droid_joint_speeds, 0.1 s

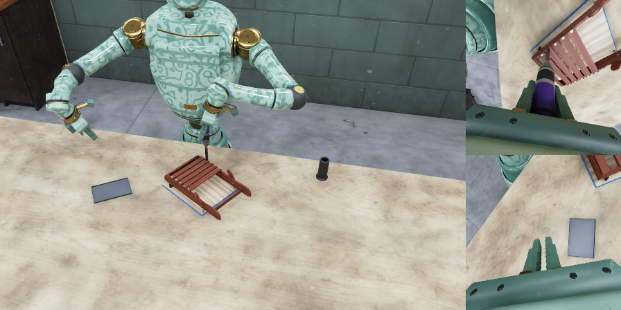R joints 68 45 -50 81 148 -145 131, 482 -293 191, -32 27 -91, 65 76 0, 9. L joints 69 49 -63 127 113 -101 19, 393 125 207, 4 -35 -93, 100 9 1, 32. Torso joints 315. Base. Camera 1659 533 1214, -74 -17 -65, -22 98 0

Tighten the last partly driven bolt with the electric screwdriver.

[0.00, 0.00, 0.00, 0.01, 0.00, 0.00, 0.00, 0.91, 0.03, 0.02, -0.01, 0.05, -0.06, 0.02, 0.23, 1.00, 0.001, 0.000, 0.000, 0.00]
